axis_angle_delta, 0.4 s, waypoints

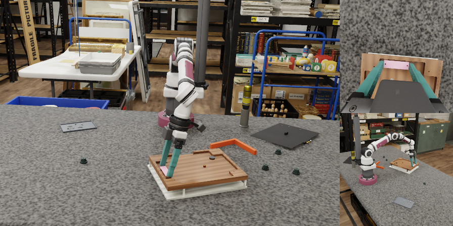R 559 -14 61, 10 -22 -97, -93 -36 -1, 64. Camera 1596 27 608, -94 -3 -33, -5 100 4

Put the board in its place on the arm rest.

position: 0.0 0.0 -0.2; rotation: -0.97 0.24 0.01 0.7; gripper: 5.7
